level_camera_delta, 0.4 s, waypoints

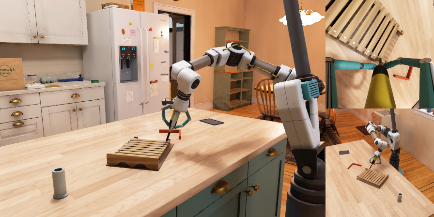R 31 352 1167, -28 89 36, 22 -31 92, 20, tips 0 -15 166, 15 9 166, -13 9 166. Base. Camera 446, 0 20 98, 100 1 0

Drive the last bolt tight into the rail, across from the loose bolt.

R511484498500500499485t500514491i470486478m526489479 B500500500
